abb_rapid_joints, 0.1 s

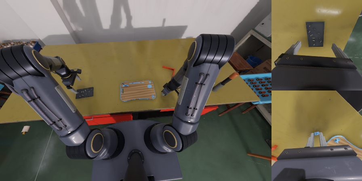R joints -14 37 -41 121 38 21 91, 396 -283 33, 14 10 -99, -58 82 0, 18. L joints -3 34 -37 88 2 54 61, 473 412 130, 0 0 -100, -100 0 0, 110. Torso joints 481. Base. Camera 40 -6 718, 51 -5 -86, -9 -100 0
T_ROB_R: MoveAbsJ [-14.3,37.4,-41.1,120.8,38.1,20.8,90.7], vmax, fine, tool0;
T_ROB_R: g_MoveTo 17.5;
T_ROB_L: MoveAbsJ [-2.7,34.1,-37.1,88.0,2.2,53.9,61.3], vmax, fine, tool0;
T_ROB_L: g_MoveTo 110.0;
Set_torso [480.6];
Set_base [0.0,0.0,0.0];

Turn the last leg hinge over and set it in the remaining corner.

T_ROB_R: MoveAbsJ [-26.1,49.2,-53.6,111.7,30.0,34.3,108.1], vmax, fine, tool0;
T_ROB_R: g_MoveTo 13.6;
T_ROB_L: MoveAbsJ [-2.6,34.2,-37.1,87.9,2.3,54.0,61.3], vmax, fine, tool0;
